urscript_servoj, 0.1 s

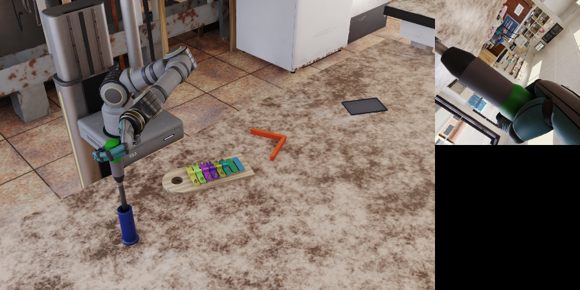R joints -43 64 -97 100 16 5 -33, 515 -317 303, -16 -98 -13, 98 -18 12, 0, tips 13 37 101, 18 42 103, 5 39 102. Torso joints 424. Base. Camera 1393 -689 967, -62 53 -58, 66 75 -3
servoj([-0.7510, 1.1188, -1.6874, 1.7460, 0.2796, 0.0871, -0.5758])
rq_move(255)
set_thumb([0.013, 0.037, 0.101])
set_index([0.018, 0.042, 0.103])
set_middle([0.005, 0.039, 0.102])
set_torso([0.424])
set_base([0.000, 0.000, 0.0000])

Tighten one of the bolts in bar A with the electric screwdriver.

servoj([-0.8025, 1.0429, -1.7511, 1.6636, 0.2801, 0.3107, -0.6646])
set_thumb([0.016, 0.055, 0.092])
set_index([0.016, 0.021, 0.091])
set_middle([0.004, 0.035, 0.099])
